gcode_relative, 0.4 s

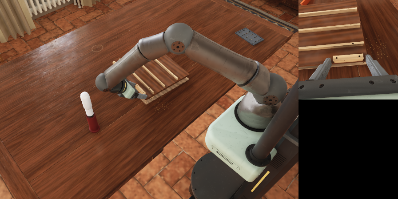R 505 226 60, -8 -70 -71, -99 11 0, 84. Base. Camera -114 730 963, 47 -43 -77, -68 -73 0

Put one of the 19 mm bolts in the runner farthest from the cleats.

G91 G1 X0.7 Y6.0 Z32.0
